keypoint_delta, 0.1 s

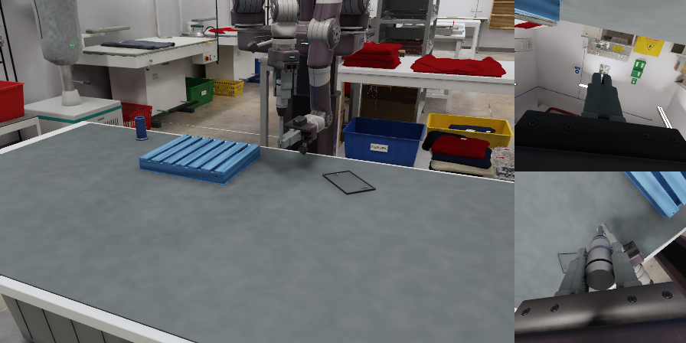R 70 268 1239, -2 100 -1, -45 0 89, 33. L 77 421 1248, -61 14 -78, 79 1 -62, 2. Base. Camera 532, 0 38 92, 100 0 0

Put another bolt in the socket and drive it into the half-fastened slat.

R500499500486500530516500470 L499500500511500491490500509
